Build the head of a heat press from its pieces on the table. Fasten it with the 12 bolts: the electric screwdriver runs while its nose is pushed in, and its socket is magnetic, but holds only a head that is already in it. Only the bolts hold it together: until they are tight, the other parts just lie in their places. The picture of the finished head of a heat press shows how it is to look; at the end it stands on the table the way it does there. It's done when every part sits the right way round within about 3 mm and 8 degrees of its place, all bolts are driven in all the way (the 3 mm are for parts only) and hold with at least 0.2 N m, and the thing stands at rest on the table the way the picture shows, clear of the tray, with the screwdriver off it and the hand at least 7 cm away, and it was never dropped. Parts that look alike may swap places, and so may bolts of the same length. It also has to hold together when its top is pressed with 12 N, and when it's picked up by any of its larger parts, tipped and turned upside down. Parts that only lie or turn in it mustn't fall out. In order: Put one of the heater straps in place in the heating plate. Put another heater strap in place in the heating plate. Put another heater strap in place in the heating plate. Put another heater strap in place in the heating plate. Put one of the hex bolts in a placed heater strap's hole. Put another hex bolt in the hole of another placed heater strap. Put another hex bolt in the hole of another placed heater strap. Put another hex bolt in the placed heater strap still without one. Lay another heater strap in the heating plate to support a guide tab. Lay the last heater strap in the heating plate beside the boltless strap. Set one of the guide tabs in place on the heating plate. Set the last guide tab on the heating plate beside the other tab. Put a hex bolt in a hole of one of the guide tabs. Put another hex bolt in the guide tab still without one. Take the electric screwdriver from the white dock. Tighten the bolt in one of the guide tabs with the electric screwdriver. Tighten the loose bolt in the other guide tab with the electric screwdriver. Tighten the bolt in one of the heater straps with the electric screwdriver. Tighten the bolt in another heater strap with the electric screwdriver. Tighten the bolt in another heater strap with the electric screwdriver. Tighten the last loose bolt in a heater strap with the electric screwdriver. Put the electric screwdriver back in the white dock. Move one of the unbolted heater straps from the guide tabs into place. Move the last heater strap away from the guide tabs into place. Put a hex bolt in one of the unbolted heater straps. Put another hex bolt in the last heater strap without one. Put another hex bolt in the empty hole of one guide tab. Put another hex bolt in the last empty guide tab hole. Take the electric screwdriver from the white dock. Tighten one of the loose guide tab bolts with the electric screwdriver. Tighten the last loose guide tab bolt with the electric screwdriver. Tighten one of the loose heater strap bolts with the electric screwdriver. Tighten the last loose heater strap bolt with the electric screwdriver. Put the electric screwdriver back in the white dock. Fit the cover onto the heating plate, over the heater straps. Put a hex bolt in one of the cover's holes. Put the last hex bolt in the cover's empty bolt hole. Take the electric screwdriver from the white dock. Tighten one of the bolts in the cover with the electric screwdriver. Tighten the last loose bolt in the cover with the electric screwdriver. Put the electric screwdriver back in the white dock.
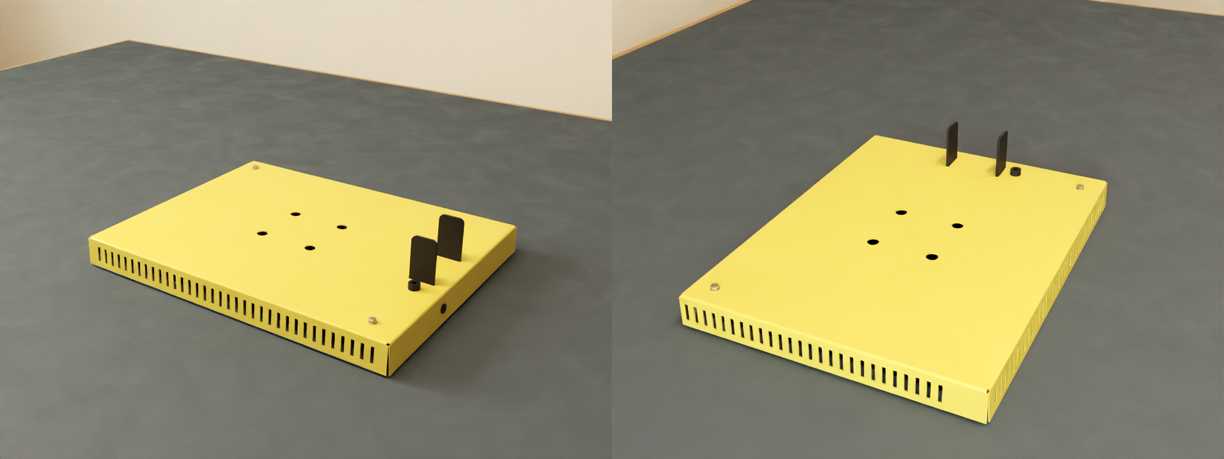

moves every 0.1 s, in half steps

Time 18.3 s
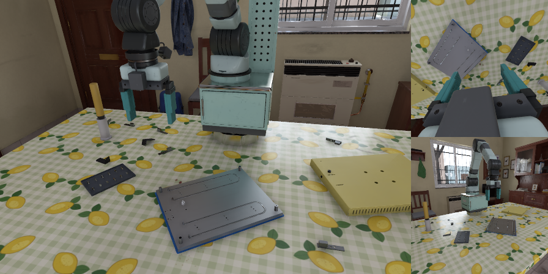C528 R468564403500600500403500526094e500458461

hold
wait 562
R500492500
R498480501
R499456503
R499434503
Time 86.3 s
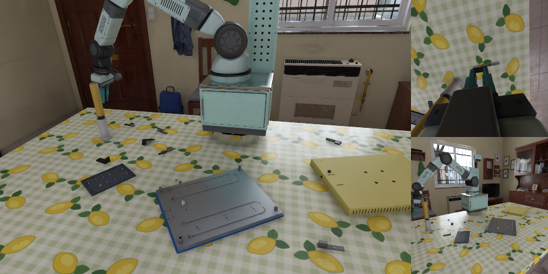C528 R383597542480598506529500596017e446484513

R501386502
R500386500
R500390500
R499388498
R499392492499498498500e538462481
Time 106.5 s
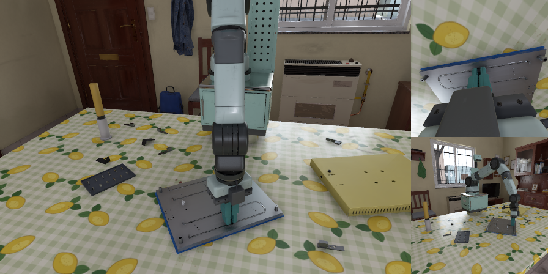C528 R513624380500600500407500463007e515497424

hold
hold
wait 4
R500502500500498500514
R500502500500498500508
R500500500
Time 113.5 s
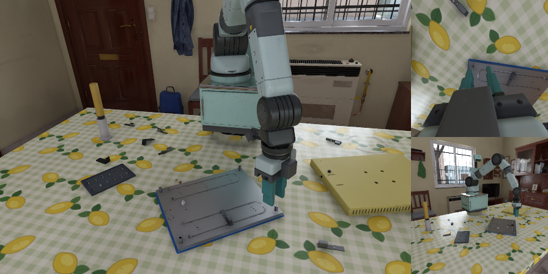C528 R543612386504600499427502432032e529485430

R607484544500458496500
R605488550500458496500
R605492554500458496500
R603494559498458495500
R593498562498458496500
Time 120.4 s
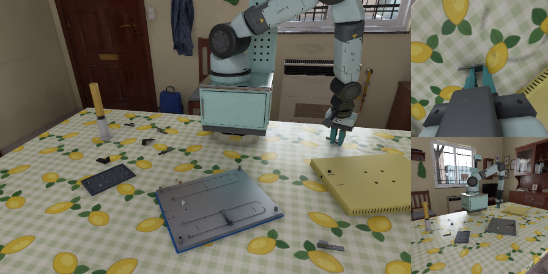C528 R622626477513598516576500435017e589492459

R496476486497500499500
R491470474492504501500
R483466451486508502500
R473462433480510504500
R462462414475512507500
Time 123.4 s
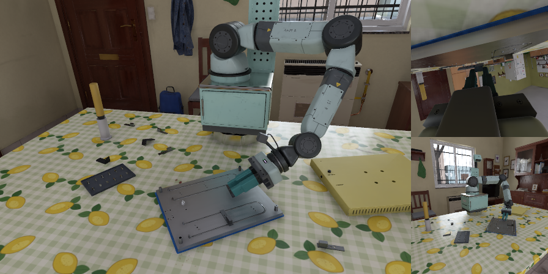C528 R516618402413544477525500403017e599529457

R499514498
R501508497
hold
R500502500
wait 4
R500502500
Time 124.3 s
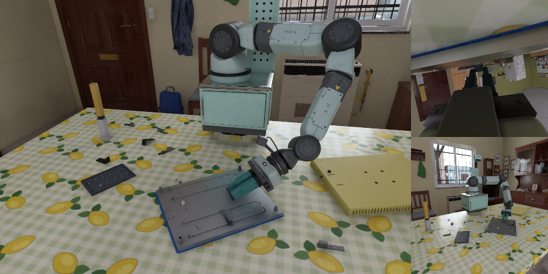C528 R516620401413544477525500403017e599531456

R501504502
R501506502
R500508500
R500508500
R500508500
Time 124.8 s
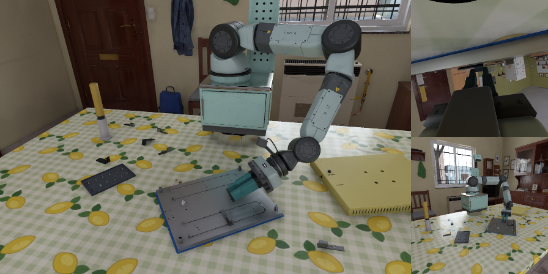C528 R516621402413544477525500403017e599532456

R500500500
hold
hold
hold
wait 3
R500500500500500500515
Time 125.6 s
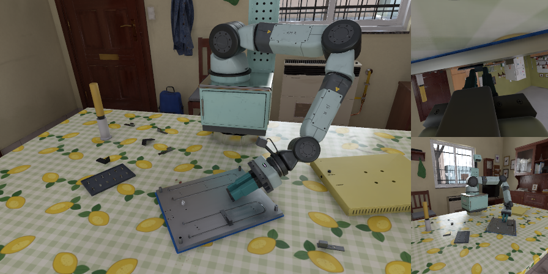C528 R516621402413544477525500403017e599532456

R500500500500500500511
hold
hold
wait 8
R500498500
R502496499
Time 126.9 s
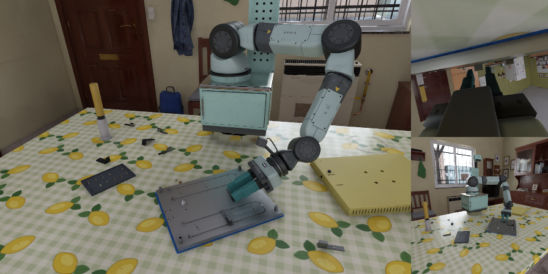C528 R516621402413544477525500403028e599532456

R502490499
R501484502
R499480503498502496500
R498480501493506488500
R497482499482516473492
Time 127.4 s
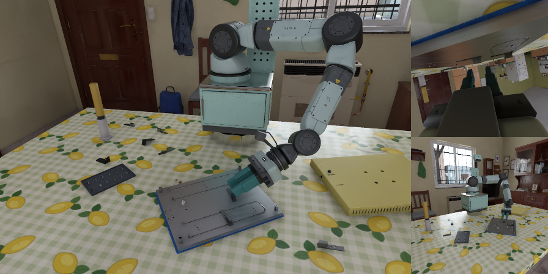C528 R516617402415548478523495403028e599527456

R497488499472530458500
R498494501464542444500
R499500503459554433500
R501500502460564428500
R502500499464572428500
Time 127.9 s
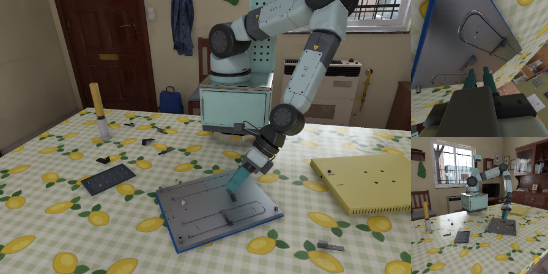C528 R516616402439578487475466409020e582502445

R504500500472576432500
R504498500481580432500
R506496499488576438500
R506496499494570446500
R504502500499560454500
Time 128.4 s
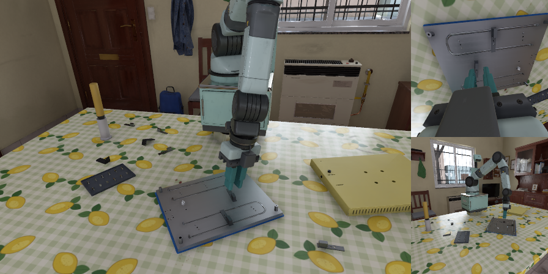C528 R517615402488599498409488460020e537482434

R504510500502542466500
R503516501502524479500
R503518501
R501516502
R500512500
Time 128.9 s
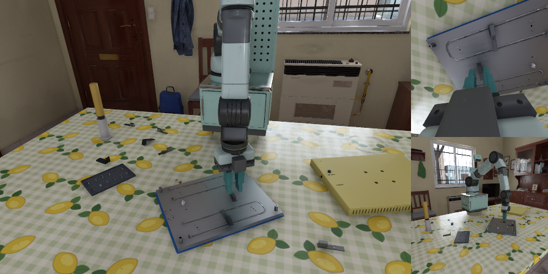C528 R517618402500600500403500474020e521483431

R500508500
hold
hold
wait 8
R500502500
R501506502
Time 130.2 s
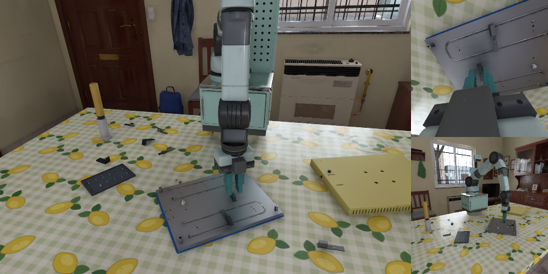C528 R517619402500600500403500474020e521484431

R501512502
R501518502
R500518500
R499518498
R499514498
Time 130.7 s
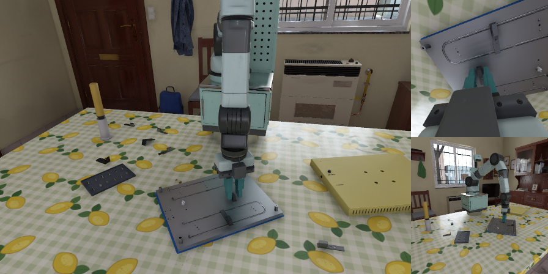C528 R517623402500600500403500474020e521487429

R498510501
hold
R500502500
R502502499500500500480
hold
hold
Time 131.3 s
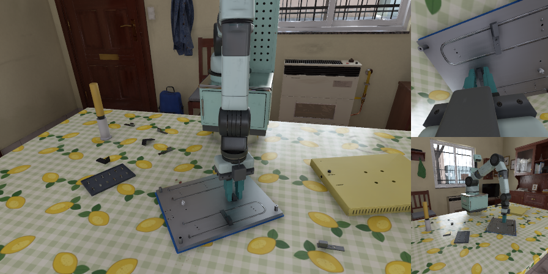C528 R517625402500600500403500474017e521489428

hold
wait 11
R498498501
R498496501
R500490500
R502486499
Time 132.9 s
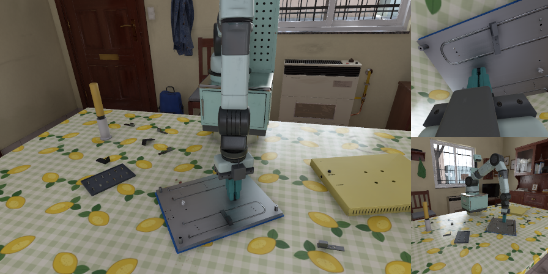C528 R517624402500600500403500474007e521488429

R508482492
R517480484500496500500
R532480468500492500500
R542482457500488500500
R548486450500488500500
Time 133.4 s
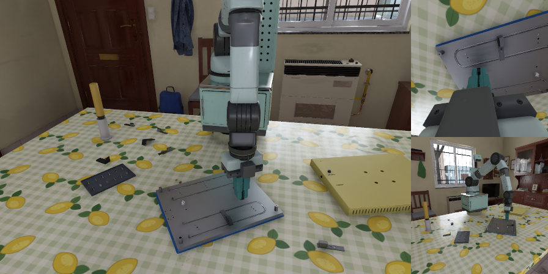C528 R522619398500600500404500470007e525486430

R547494453500488500500
R538504463499492498500
R526510475499494498500
R511516486
R505518496
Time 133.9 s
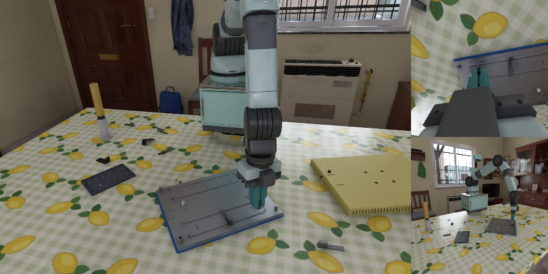C528 R531620388501600500407501463007e530490428

R499516498
R500510500
hold
hold
hold
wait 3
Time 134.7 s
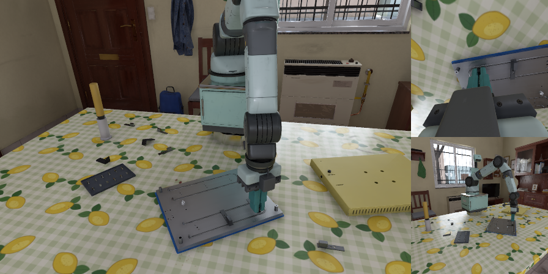C528 R531622388501600500407501463007e530492427

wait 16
R500502500
R501506497
R501508497
R500508500
R500506500
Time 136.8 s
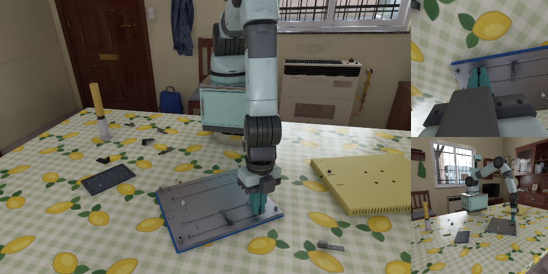C528 R531624388501600500407501463007e530493426

R500504500
hold
R500502500
hold
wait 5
R500500500501500502515
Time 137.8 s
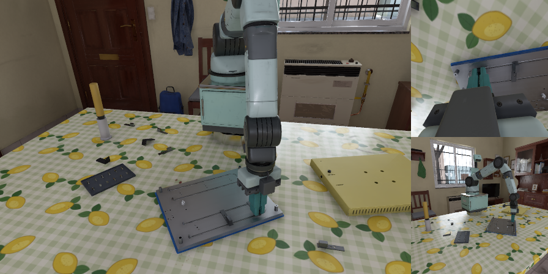C528 R532624388501600500407501463007e530493426

R500500500501500502508
hold
hold
hold
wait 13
R500498500
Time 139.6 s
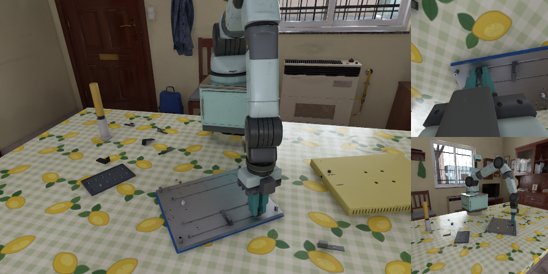C528 R532624388500600500407500463015e531494426

R500496500
R500490500
R500484500
R501478497500506500500
R508478494500514500500
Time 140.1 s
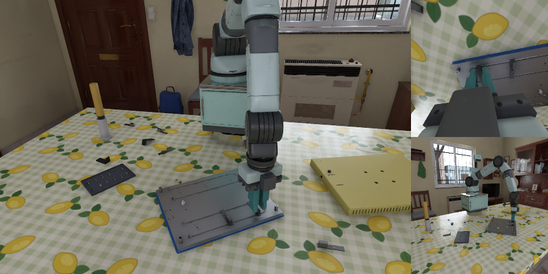C528 R532621387500600500406500465015e531491427

R519480487500532500505
R530484478500552500500
R539490470500574500500
R548496466500588500500
R555498460500598500500e577530505
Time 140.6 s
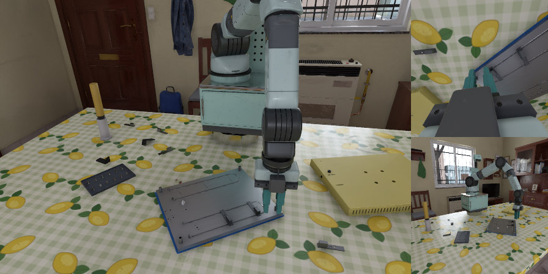C528 R541618381500600500403500522020e542492428

R557498460500602500500
R557498460499604498500
R557498460497602499500
R557498460500602500500
R558498459500604500500
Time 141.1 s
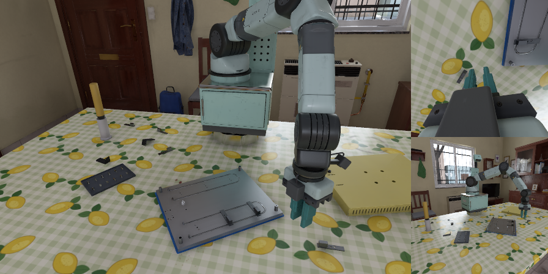C528 R554617371500600500450500586020e559502430

R553500461500598500500
R546502466500588500500
R536508473500570500500
R527512482498550501500
R513516490498528501500
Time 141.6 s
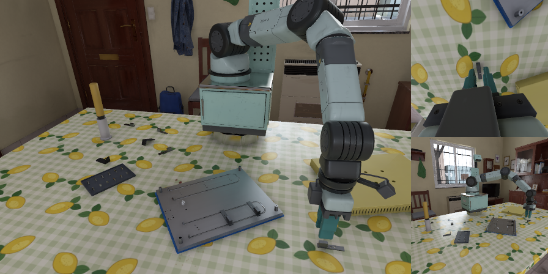C528 R565619363500600500519500598020e568514430

R505516496
R500516500500504500500
R500512500
hold
hold
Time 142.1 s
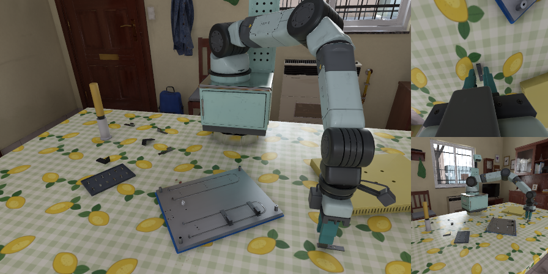C528 R565622363500600500523500597020e568517430

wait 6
R500502500
R500506500
R499510498
R499516498
R499518498
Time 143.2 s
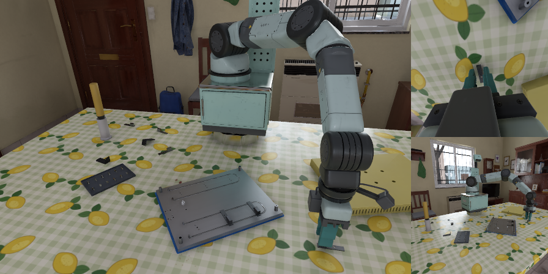C528 R565624363500600501523500597020e568518429

R501518497
R501512497
R500510500
R498508501
hold
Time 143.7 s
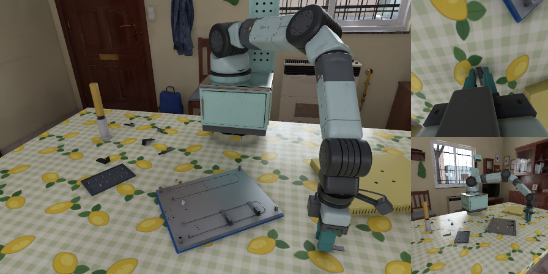C528 R565627363500600500523500597020e567521429

hold
R502500499499500498480
hold
R500500500500500500500
hold
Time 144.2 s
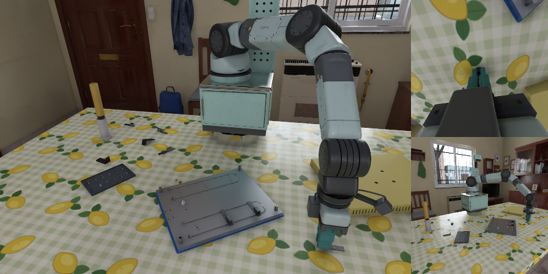C528 R565627363500600500523500597007e567521428

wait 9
R500498500
R500496500
R500492500
R500488500
R493478503500494500500
